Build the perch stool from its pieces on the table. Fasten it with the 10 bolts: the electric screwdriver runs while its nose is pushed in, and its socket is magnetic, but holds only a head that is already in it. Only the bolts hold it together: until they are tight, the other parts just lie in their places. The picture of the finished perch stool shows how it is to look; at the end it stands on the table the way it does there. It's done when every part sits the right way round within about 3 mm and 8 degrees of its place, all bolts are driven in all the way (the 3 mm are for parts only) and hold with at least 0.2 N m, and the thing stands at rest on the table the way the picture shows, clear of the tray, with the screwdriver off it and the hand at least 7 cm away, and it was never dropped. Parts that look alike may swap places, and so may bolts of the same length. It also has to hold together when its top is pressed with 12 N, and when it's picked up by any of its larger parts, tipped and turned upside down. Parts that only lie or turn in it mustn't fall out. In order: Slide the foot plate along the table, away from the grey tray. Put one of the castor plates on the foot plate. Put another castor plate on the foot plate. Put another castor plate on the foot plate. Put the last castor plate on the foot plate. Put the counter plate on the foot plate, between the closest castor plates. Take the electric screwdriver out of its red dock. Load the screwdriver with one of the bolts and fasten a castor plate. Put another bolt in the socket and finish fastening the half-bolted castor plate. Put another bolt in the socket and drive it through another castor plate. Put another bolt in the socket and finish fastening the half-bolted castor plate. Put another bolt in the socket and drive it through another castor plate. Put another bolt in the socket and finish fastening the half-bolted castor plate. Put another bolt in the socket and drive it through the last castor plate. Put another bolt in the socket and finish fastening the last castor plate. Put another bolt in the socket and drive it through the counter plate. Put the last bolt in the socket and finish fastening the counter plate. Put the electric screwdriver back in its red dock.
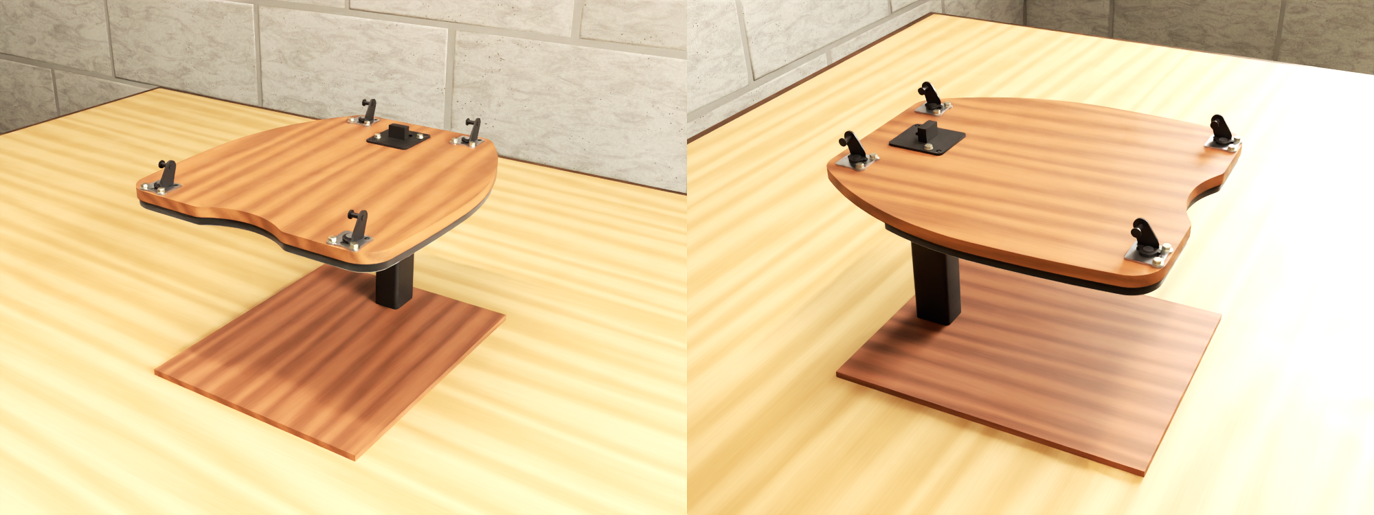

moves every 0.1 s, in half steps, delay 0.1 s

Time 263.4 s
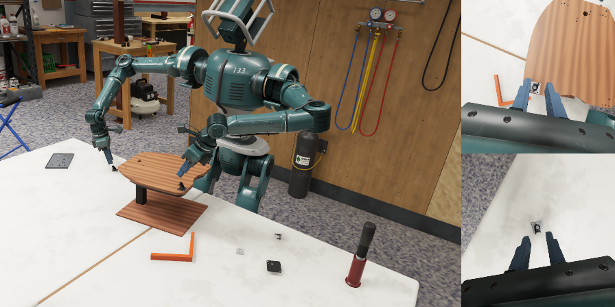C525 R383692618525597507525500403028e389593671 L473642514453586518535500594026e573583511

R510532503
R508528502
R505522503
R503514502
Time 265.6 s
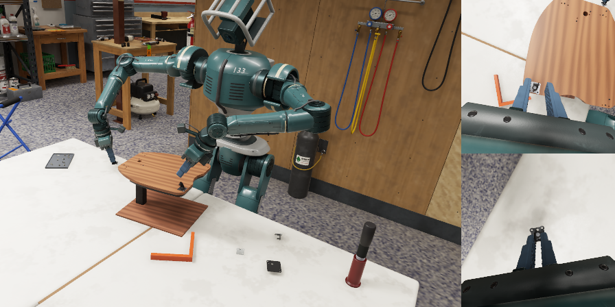C525 R385690619525597507525500403011e389592673 L473642514453586518535500594026e573583511

hold
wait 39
R501498498 L504500500501498498515
R507490492500502500500 L520500502507492495500
R516480484500506500500 L540504502514484492500
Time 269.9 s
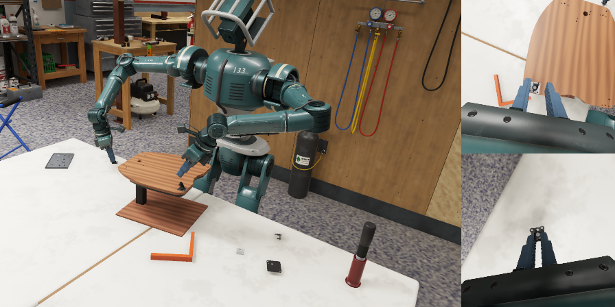C525 R385690619525597507525500403011e389592673 L473642514453586518535499594030e573583511

R526466473500512500500 L564514501519474486500
R535454467502514501500 L581528499525466480500e551496512
R541444459499516502500 L590542502531458474500
R546440455499518502500 L592552503533456470500
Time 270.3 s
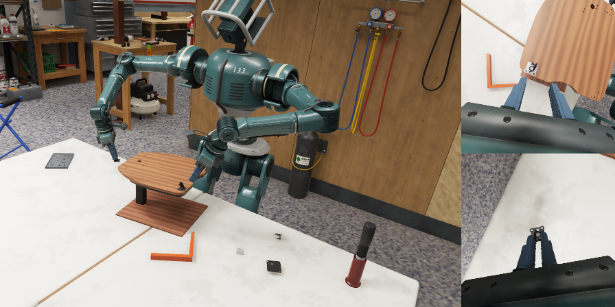C525 R390683614525597505518501402011e389590673 L485645514458588522517484597041e581583513

R547440453500520500500 L593560506532454467500
R544438449500520500500 L592560503529452468500
R545438447500520500500 L594558504527452467500
R549436445500520500500 L597556503527452464500
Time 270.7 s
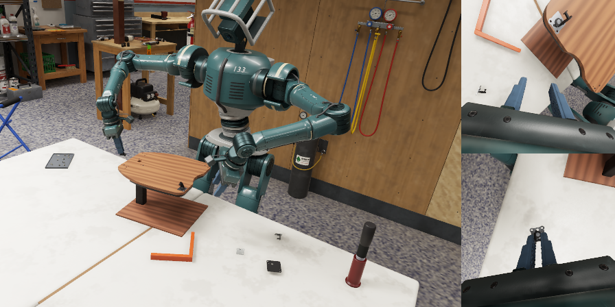C525 R399671604525597501505500400011e389589673 L504657515469590530479462590041e591585517

R547438444500520500500 L598558504523452462500
R545442447499520497500 L597558503521454462500
R545442447499520497500 L598556502520452461500
R543442446500520500500 L596554501519452462500
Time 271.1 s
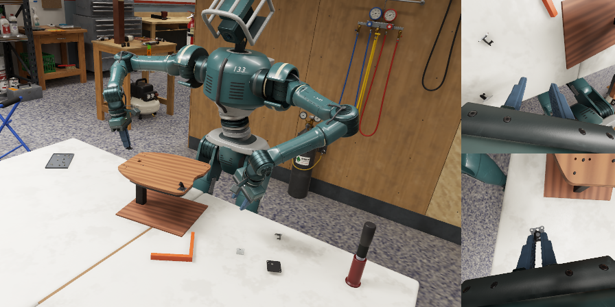C525 R409657593525597498490500401011e387589667 L525669515481591538440459568041e599587521

R546448446500520500500 L593554501517454461500e516504509
R551456446498518499500e489494446 L590554502513454459500
R547468448498516499500 L581548502511458460500
R541478452500516500500 L576544503511462463500
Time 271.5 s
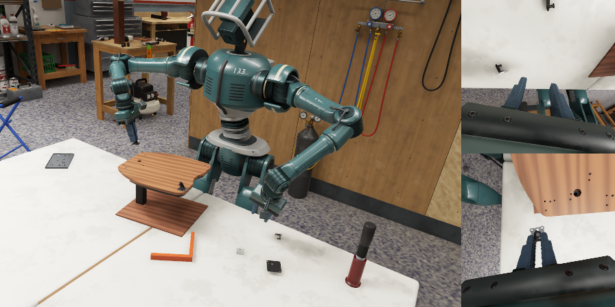C525 R419647582524597494476500403011e385589657 L545681516492589544411474537041e603589523

R533500461501514498500 L566542500509468468500
R524516472499510497500 L552534497505474475500
R516524484498508499500 L539526499502480480500
R510522490 L528518499502486485500
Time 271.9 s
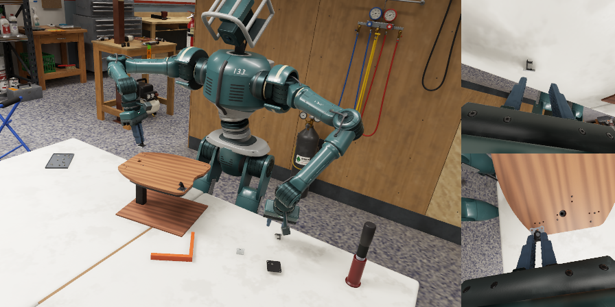C525 R427645573524597492467500406011e384589647 L559689516501587549401494513041e603591524

R505512496500502500500 L514510499
hold
L500500500500500500500
hold
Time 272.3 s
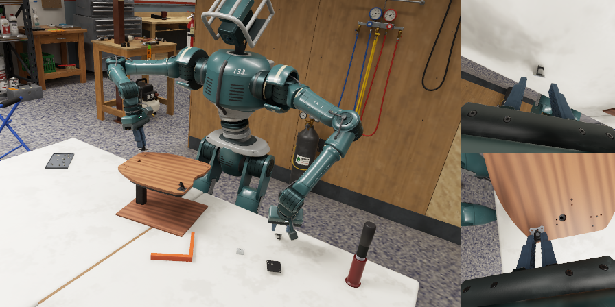C525 R428648572524597491465500406011e385591646 L563692516504587550400500506041e603592524

R500500500
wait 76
R500504500
R500506500
R500510500
R500514500
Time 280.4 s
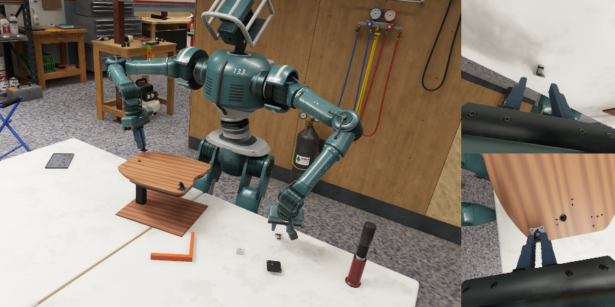C525 R428649572524597491465500406011e385591646 L563692516504587550400500506041e603592524

R500516500
R500516500
R500514500
R500512500
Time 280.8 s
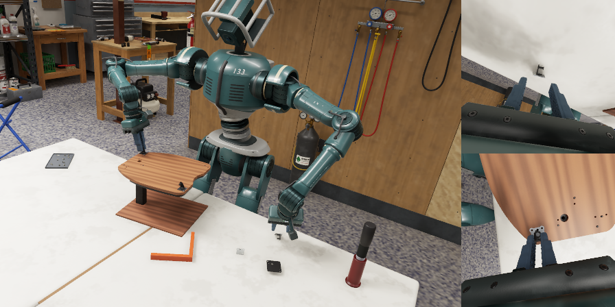C525 R428652572524597491465500406011e385592645 L563692516504587550400500506041e603592524

R500510500
R502508501
R502508501
hold
hold
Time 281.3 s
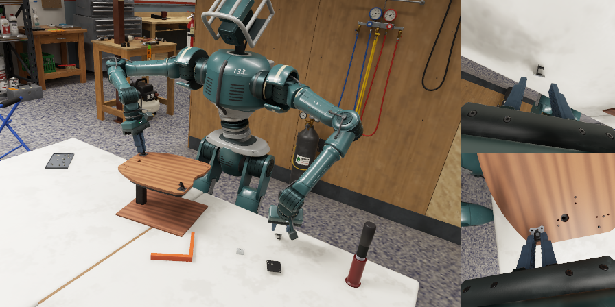C525 R428653572524597491465500406011e385592645 L563692516504587550400500506041e603592524

hold
R502508501
hold
hold
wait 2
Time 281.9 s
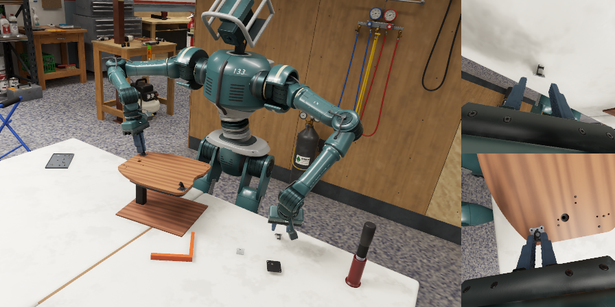C525 R428654572524597491465500406011e385593646 L563692516504587550400500506041e603592524

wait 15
R503504499
R501500498
R502500497500500500515
hold
hold
hold
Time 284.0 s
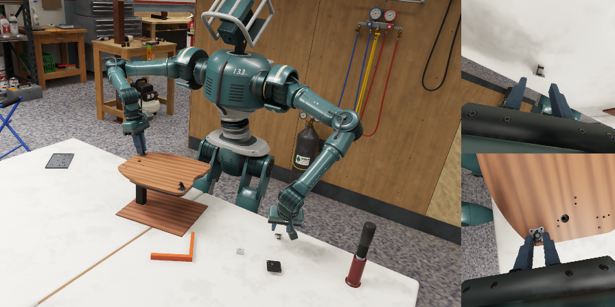C525 R428654572524597491465500406022e385593645 L563692516504587550400500506041e603592524

R499494502
R501482503
R502472501
R498468499
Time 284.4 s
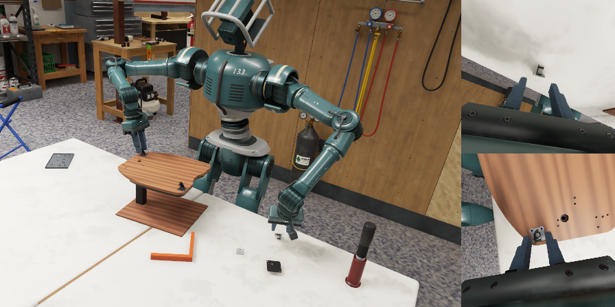C525 R428652572524597491465500406026e385592645 L563692516504587550400500506041e603592524

R496464500
R497464501
R500472500
R499478497
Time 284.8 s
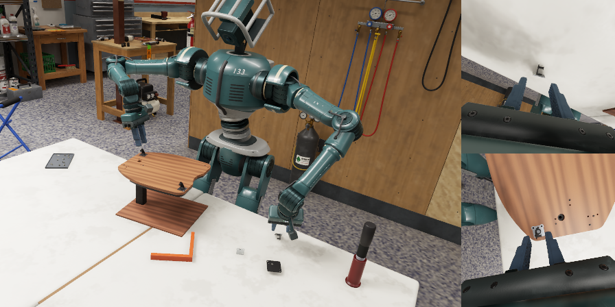C525 R428645572524597491465500406026e384590646 L563692516504587550400500506041e603592524

R498486499
hold
hold
hold
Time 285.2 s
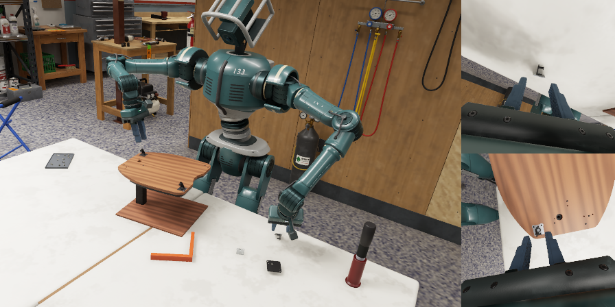C525 R427642572524597491465500406026e384589646 L563692516504587550400500506041e603592524

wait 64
L502502501
L502508505
L503518511
L501526514
L502530517
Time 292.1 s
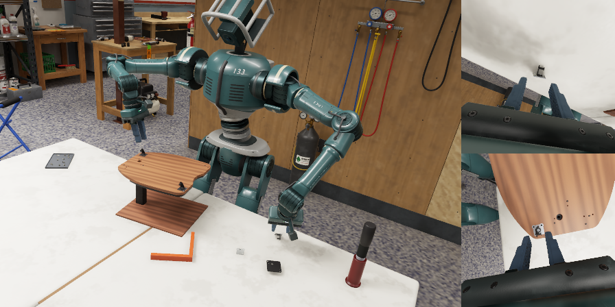C525 R427642572524597491465500406026e384589646 L563693517504587550400500506041e603592524

L502528517e503518504
Re500496500 L503524515
L500516512e503512504
L496510507
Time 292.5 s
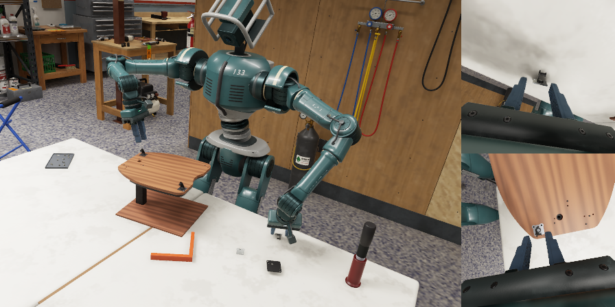C525 R428642572524597491465500406026e384589646 L564699521504586550400501506041e602596524

hold
hold
L500500500498500499472
hold
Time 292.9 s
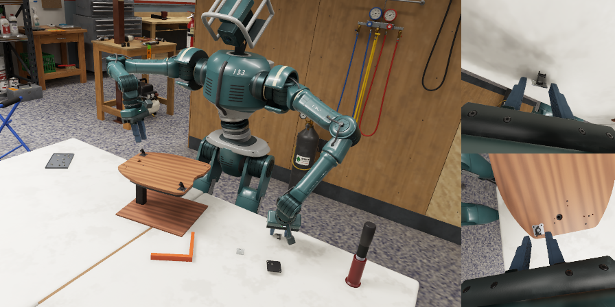C525 R427642572524597491465500406026e384589646 L563701522504587550400500506041e602597524

L500500500500500500500
hold
hold
L500490500
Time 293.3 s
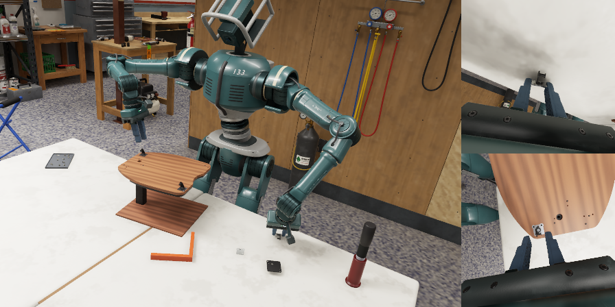C525 R427642572524597491465500406026e384589646 L563700521504587550400501506024e602597524

L502478501
L500468500
L498464499
L498466499
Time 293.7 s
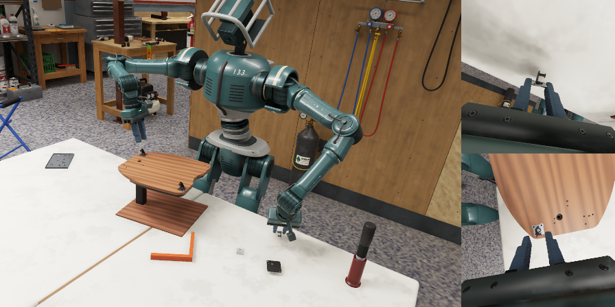C525 R427642572524597491465500406026e384589646 L563697522504587549400501506024e604595525

L498476499
L500486500
hold
hold
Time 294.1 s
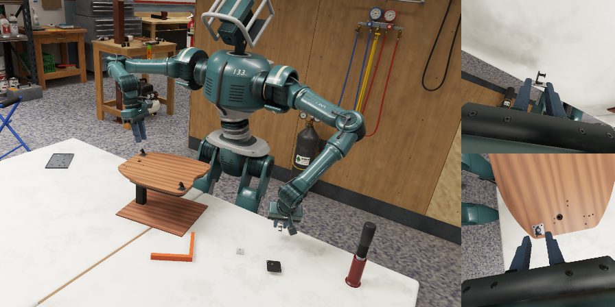C525 R427642572524597491465500406026e384589646 L563691521504587549400501506024e607593526

hold
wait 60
R502500497500504500500 L494496499498502503500
R504496489502512497500 L479488497493506508500
R504492480503520495500 L457476495487510516500
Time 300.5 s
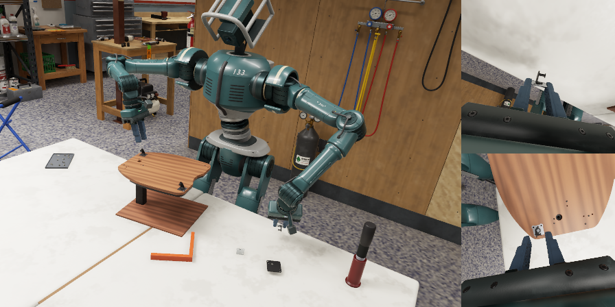C525 R428642571524597491463500407026e384589646 L562691521503587549400499508024e607592527

R506488473502528492500 L434462495480516523500
R508484470504538489500 L420452497476522528500
R510478462506546485500 L408446497469526531500
R511476451509552484500 L403442494466526532500
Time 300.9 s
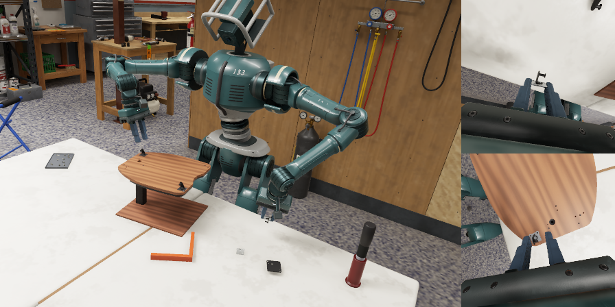C525 R429639566528595488443506418026e384589642 L548682520493594535404485522024e609590528

R513474448510556483500e503490465 L403442494465528531500e492482493
R514472446511558481500 L403442494464530528500
R512468449512558479500 L402440491461530524500
R512468449513556477500 L400438490460528523500
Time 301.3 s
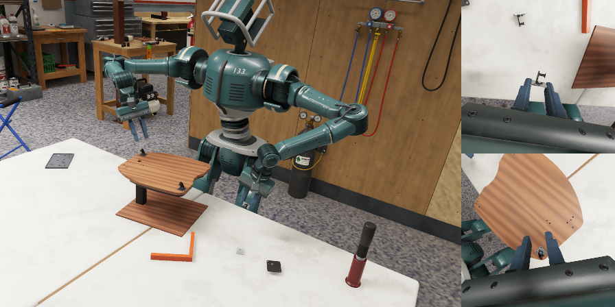C525 R432633555534592482417521449026e385587635 L527670519478597512415475547024e608587527

R513468448513554477500 L402438491459528521500
R516470447514554478500 L402436491458528518500
R516472447515556476500 L402436491457528515500e442482465
R516472447516554475500 L403436490456526514500
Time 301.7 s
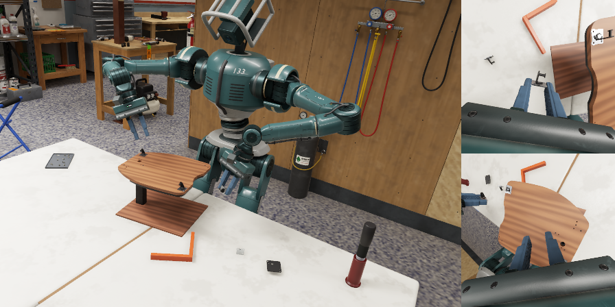C525 R435627544541588477409539487026e387587628 L506656517465593489430482570024e600585521

R513472448516554475500 L404436488454526513500
R513472448518552476500 L405438486454524509500
R512472449519550474500 L403440485451524505500e410478473
R511472451519548474500e512486470 L401440489450522504500
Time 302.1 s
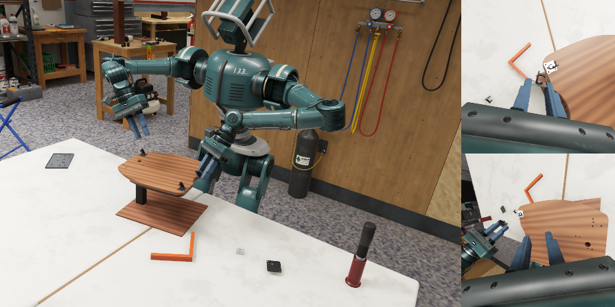C525 R438621533546584471420554527026e389585620 L486643514455583467445504584024e585581514

R507474454519546474500 L402440491448520503500
R507474458515542476500 L405442493451518502500
R508480465514536478500 L409450495453516499500
R508480470513530480500 L416458495458514497500
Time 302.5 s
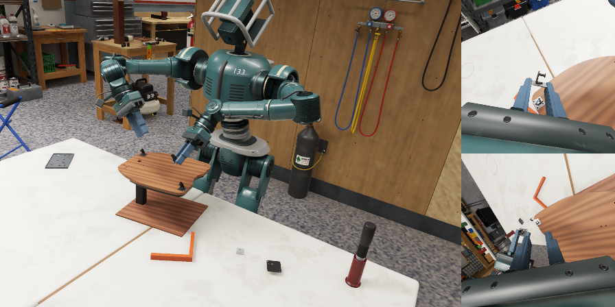C525 R440615524551579466445561557026e391583614 L466631512447566446458534584024e564576511

R507484474513524484500 L427470496464510498500
R508488477510520487500 L440480497470508500500e432488511
R504492484508514490500 L457490499479506497500
R501496489504510493500 L471494498485504498500
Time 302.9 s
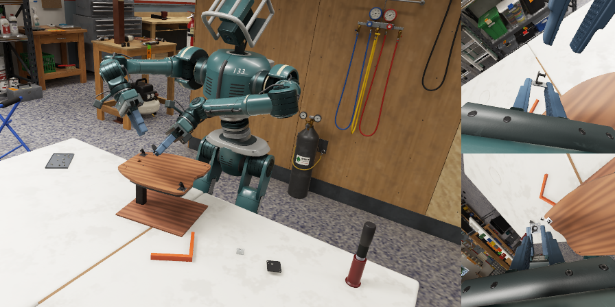C525 R441612518554576464462560570026e393582610 L451625511444553436464555576024e546574512

R502500497 L487500499
hold
R500500500500500500500 L500500500500500500500
R500500500
hold
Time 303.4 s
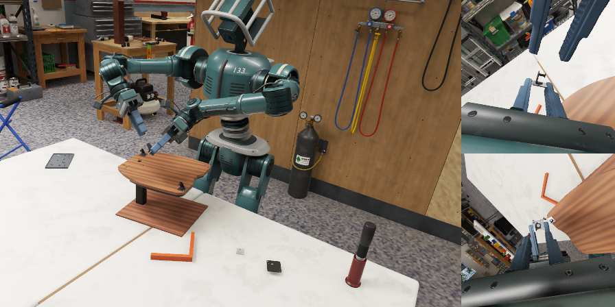C525 R442612517555575463466560572026e394581610 L449624511444550434465558573024e542573513

hold
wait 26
R504504497
R508512493
R511522488
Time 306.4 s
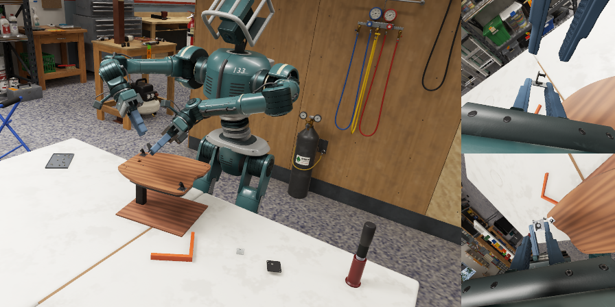C525 R442612517555575463466560572026e394581610 L448625511444550434465559573024e542573513

R514528483
R516528484
R517524486
R512518491
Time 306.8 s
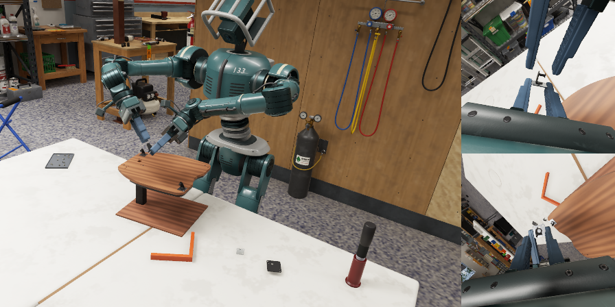C525 R445617514555575463465560572026e395584607 L448625511444550434465559573024e542573513

R508514493
R505508496
hold
hold
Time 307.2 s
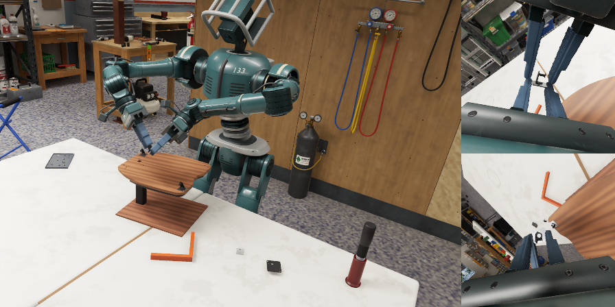C525 R447620513555575463465560572026e397585605 L448625511444550434465559573024e542573513

R500500500500502500474
hold
hold
hold
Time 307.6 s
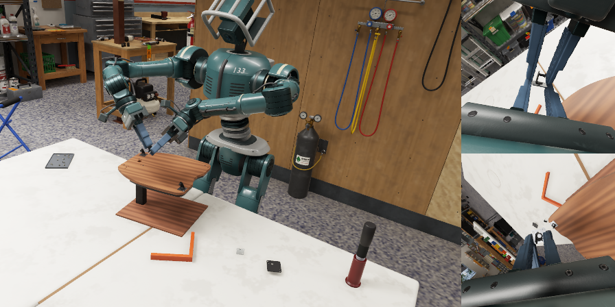C525 R447621513554575463466560572015e396585605 L448625511444550434465559573024e542573513

hold
hold
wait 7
L501502503501500498515
hold
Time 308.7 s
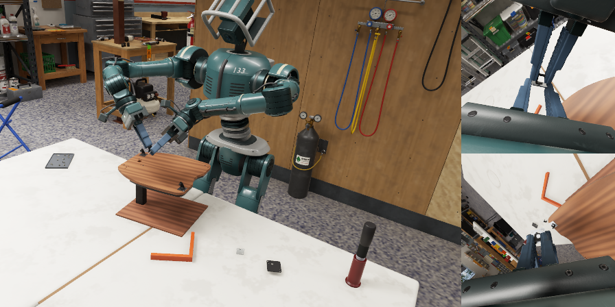C525 R447621513554575463466560572011e396585605 L448624511444550434465558573024e542573513

L500500500
hold
L503496502
L509490509499500502500
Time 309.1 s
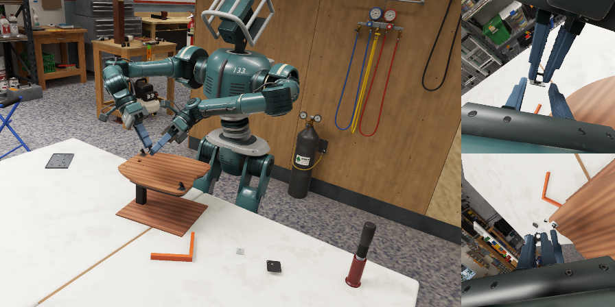C525 R447620513554575463466560572011e396585605 L449625511445550434465558573039e542573513

L515484518
L521478523
L522478526
L520482522
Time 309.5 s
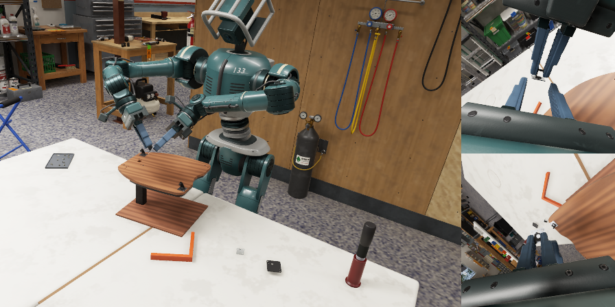C525 R447620513554575463466560572011e396585605 L452621515444550434465558573039e543572513

L514488517
hold
hold
hold
